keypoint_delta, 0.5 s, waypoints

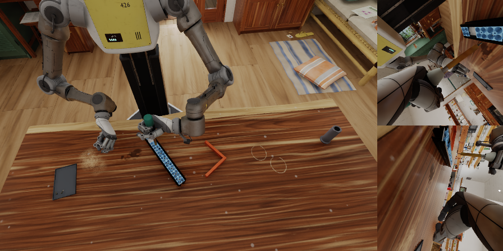R -425 799 406, -46 47 -75, 85 -1 -53, 0, tips 18 39 122, 19 62 124, 7 47 80, -11 43 71. L -217 652 388, -80 3 -60, 60 -3 -80, 0, tips 22 -64 116, 22 -41 73, 6 -40 72, -10 -37 66. Base. Camera 869, -2 83 56, 100 2 0

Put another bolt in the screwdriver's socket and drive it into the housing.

R482484440474543569466543560t500500500i500500500m500499500r500500500 L506522503500502501500502501t502493496i501494488m499490492r499492493 B500500500
